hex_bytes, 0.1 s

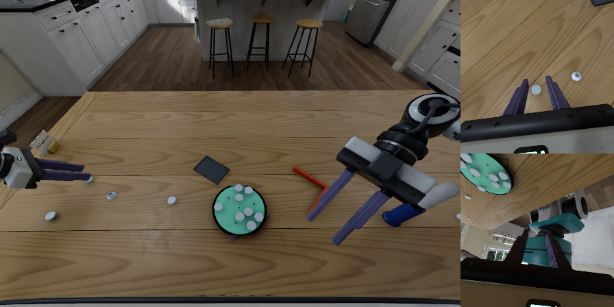R 179 342 108, -62 58 -52, 64 0 -77, 42. L -494 490 328, 37 82 44, 76 0 -65, 42. Base. Head 0 50. Camera 546, 0 77 64, 100 0 0

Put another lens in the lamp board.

800800800800800800ACA7CC7ED83A800800800ACB800800800800800
